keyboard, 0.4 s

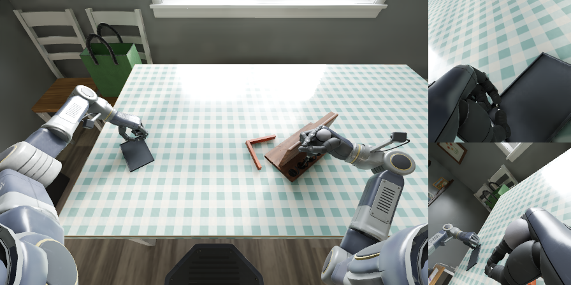R 250 414 314, -99 8 -15, -15 -1 99, 0, tips 16 21 124, 21 27 114, 6 39 74, -10 38 73, -22 37 72. L -317 587 450, 6 98 -17, -98 2 -22, 3, tips 17 -34 106, 18 -60 108, 7 -44 74, -10 -40 66, -21 -39 60. Base. Head 0 53. Camera 598, 0 80 60, 100 0 0

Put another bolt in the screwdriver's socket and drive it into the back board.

L> x1
